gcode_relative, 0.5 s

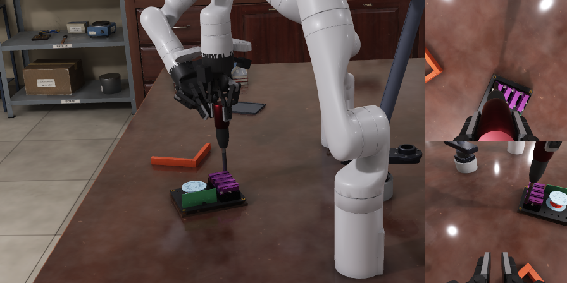R 421 -249 900, -49 54 -69, 74 67 0, 13. L 356 -43 970, 0 0 -100, -71 71 0, 37. Camera 175 1571 1524, 12 -92 -36, -99 -10 -7

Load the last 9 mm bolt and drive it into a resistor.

T2 G91 G1 X-0.9 Y0.1 Z-5.9 A0.0 B0.0 C0.0 S0.0
